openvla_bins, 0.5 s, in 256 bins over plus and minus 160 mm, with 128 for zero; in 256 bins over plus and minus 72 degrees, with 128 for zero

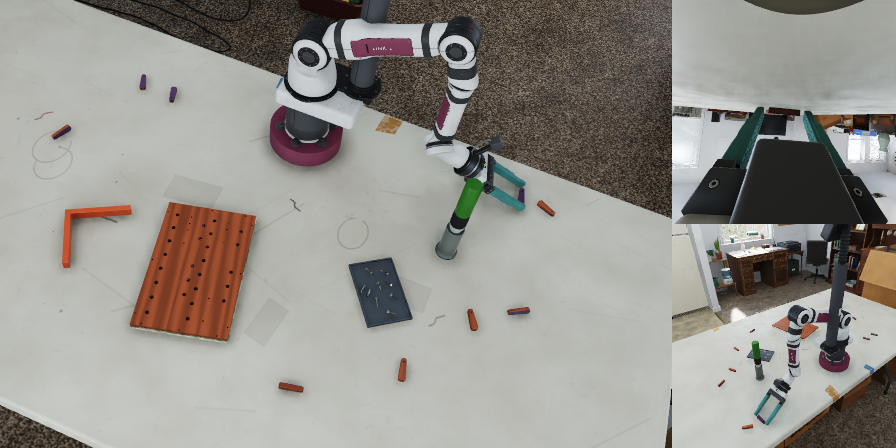R 425 -69 1625, 82 43 38, 16 -80 58, 58. Camera 1255, 11 -57 -82

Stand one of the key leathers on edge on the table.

128 128 128 128 128 128 116
